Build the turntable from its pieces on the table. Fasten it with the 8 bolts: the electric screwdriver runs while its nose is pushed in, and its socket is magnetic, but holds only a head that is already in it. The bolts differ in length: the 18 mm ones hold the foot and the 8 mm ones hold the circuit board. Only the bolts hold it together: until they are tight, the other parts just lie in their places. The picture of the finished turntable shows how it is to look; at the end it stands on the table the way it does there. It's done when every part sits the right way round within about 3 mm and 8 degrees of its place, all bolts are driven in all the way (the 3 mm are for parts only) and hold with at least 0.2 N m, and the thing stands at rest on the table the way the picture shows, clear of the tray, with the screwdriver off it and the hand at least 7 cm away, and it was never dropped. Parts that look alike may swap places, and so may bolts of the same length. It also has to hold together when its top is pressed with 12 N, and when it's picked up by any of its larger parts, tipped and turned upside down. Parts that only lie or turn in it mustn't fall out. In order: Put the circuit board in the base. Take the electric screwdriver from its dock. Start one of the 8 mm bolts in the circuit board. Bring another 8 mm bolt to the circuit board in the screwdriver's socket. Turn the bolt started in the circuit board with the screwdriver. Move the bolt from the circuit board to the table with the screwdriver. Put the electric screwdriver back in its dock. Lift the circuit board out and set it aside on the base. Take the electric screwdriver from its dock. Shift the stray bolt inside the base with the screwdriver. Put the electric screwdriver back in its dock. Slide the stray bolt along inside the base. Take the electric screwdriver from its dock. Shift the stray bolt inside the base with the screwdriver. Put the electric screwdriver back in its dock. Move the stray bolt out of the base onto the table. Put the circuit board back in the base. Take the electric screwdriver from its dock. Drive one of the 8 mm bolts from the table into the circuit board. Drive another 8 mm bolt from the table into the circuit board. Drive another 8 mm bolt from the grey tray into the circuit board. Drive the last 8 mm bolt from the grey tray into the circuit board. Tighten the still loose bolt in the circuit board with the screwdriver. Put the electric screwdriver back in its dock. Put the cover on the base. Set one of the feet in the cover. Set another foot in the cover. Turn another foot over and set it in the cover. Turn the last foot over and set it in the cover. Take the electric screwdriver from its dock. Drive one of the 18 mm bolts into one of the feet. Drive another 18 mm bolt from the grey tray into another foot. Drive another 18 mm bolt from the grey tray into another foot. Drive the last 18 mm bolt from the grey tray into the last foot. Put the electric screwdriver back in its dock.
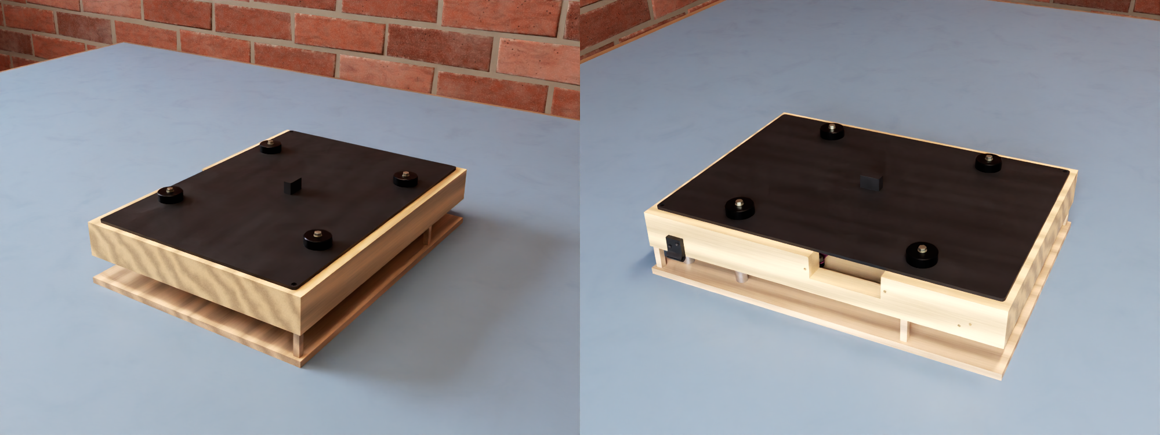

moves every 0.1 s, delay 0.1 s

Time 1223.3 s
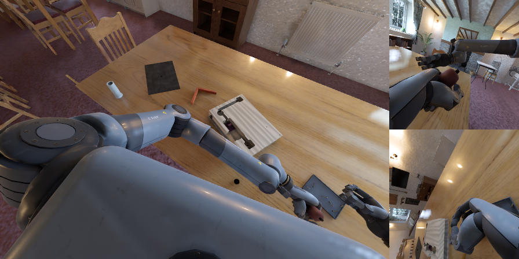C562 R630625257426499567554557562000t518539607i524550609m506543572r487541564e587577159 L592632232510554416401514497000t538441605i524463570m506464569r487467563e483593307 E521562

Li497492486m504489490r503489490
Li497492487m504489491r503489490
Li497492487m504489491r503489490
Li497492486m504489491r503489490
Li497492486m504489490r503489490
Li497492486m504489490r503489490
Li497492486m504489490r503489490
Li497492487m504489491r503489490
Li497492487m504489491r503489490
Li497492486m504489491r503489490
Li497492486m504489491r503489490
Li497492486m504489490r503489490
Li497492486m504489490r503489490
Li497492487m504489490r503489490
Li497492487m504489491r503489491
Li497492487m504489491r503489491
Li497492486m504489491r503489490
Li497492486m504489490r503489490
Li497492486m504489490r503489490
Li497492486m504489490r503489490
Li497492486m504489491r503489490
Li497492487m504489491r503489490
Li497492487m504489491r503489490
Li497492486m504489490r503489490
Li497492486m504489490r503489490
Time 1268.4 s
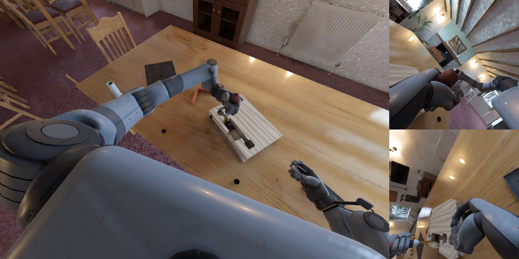C562 R594631280426499567554557562000t518539607i524550609m506543572r487541564e585578158 L535606324485497401401499515000t538441605i524463570m506464569r487467563e452588321 E521562

Li497492487m504489490r503489490
Li497492487m504489491r503489490
Li497492487m504489491r503489489
Li497492487m504489491r503489489
Li497492487m504489490r503489489
Li497492487m504489490r503489489
L500500500501500501500i497492487m504489490r503489489
Li497492487m504489491r503489490
Li497492487m504489491r503489490
Li497492487m504489491r503489490
Li497492487m504489490r503489489
Li497492487m504489490r503489489
Li497492487m504489490r503489489
Li497492487m504489491r503489490
Li497492487m504489491r503489490
Li497492487m504489491r503489490
Li497492487m504489490r503489489
Li497492487m504489490r503489489
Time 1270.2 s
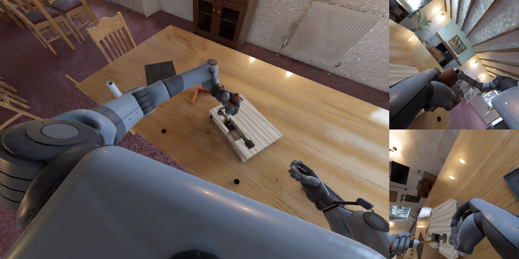C562 R594631280426499567554557562000t518539607i524550609m506543572r487541564e585578158 L536606324485497401401499515000t538441605i524463570m506464569r487467563e452587321 E521562

Li497492487m504489490r503489489
Li497492487m504489491r503489490
Li497492487m504489491r503489490
Li497492487m504489491r503489490
Li497492487m504489490r503489489
Li497492487m504489490r503489489
Li497492487m504489490r503489489
Li497492487m504489491r503489490
Li497492487m504489491r503489490
Li497492487m504489491r503489489
Li497492487m504489490r503489489
Li497492487m504489490r503489489
Li497492487m504489490r503489489
Li497492487m504489491r503489490
Li497492487m504489491r503489490
Li497492487m504489491r503489490
Li497492487m504489491r503489489
Li497492487m504489490r503489489
Li497492487m504489490r503489489
Li497492487m504489490r503489489
Li497492487m504489491r503489490
Li497492487m504489491r503489490
Li497492487m504489491r503489490
Li497492487m504489491r503489489
Li497492487m504489490r503489489
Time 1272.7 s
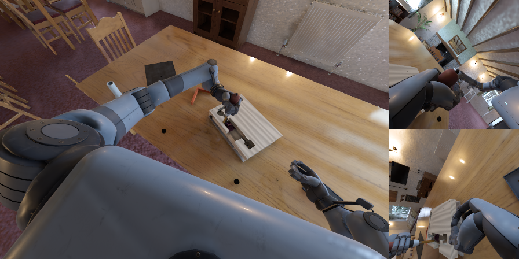C562 R594631280426499567554557562000t518539607i524550609m506543572r487541564e585578158 L536606324485497401401499515000t538441605i524463570m506464569r487467563e452587321 E521562

Li497492487m504489490r503489489
Li497492487m504489490r503489489
Li497492487m504489491r503489490
Li497492487m504489491r503489490
Li497492487m504489491r503489489
Li497492487m504489491r503489489
Li497492487m504489490r503489489
Li497492487m504489490r503489489
Li497492487m504489490r503489490
Li497492487m504489491r503489490
Li497492487m504489491r503489490
Li497492487m504489491r503489489
Li497492487m504489490r503489489
Li497492487m504489490r503489489
Li497492487m504489491r503489489
Li497492487m504489491r503489490
Li497492487m504489491r503489490
Li497492487m504489490r503489489
Li497492487m504489490r503489489
Li497492487m504489490r503489489
Li497492487m504489491r503489490
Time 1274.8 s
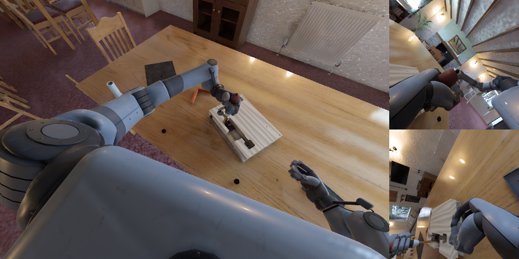C562 R594631280426499567554557562000t518539607i524550609m506543572r487541564e585578158 L536606324485497401401499515000t538441605i524463570m506464569r487467563e452587321 E521562

Li497492487m504489491r503489490
Li497492487m504489491r503489490
L500499501i497492487m504489491r503489489
Li497492487m504489490r503489489
L501499501i497492487m504489490r503489489
Li497492487m504489490r503489489
Li497492487m504489491r503489490
L501499500i497492487m504489491r503489490
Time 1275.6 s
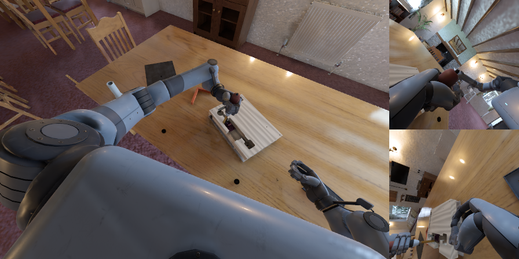C562 R594631280426499567554557562000t518539607i524550609m506543572r487541564e585578158 L536606324485496401401499515000t538441605i524463570m506464569r487467563e453587321 E521562

L501498500i497492487m504489491r503489490
L502498500i497492487m504489490r503489490
L502499501i497492487m504489490r503489490
Li497492487m504489490r503489490
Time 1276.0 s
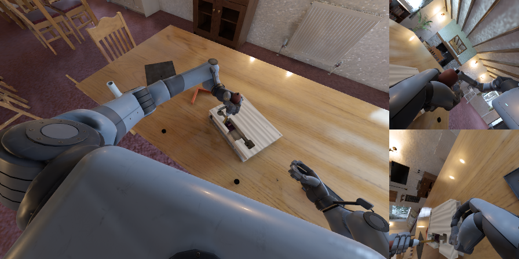C562 R594631280426499567554557562000t518539607i524550609m506543572r487541564e585578158 L537605324485496401401498515000t538441605i524463570m506464569r487467563e453587321 E521562

Li497492487m504489491r503489490
Li497492487m504489491r503489490
Li497492487m504489491r503489490
Li497492487m504489490r503489490
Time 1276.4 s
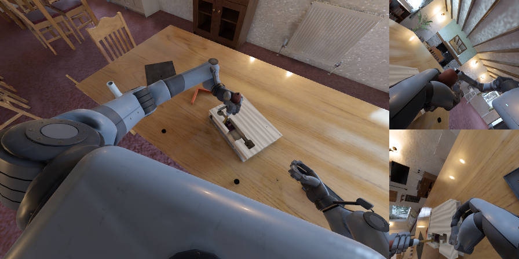C562 R594631280426499567554557562000t518539607i524550609m506543572r487541564e585578158 L537605324485497401401498515000t538441605i524463570m506464569r487467563e454587321 E521562

Li497492487m504489490r503489490
Li497492487m504489490r503489490
Li497492487m504489491r503489490
Li497492487m504489491r503489490
Li497492487m504489491r503489490
Li497492487m504489490r503489490
Li497492487m504489490r503489490
Li497492487m504489490r503489490
Li497492487m504489491r503489490
Li497492487m504489491r503489490
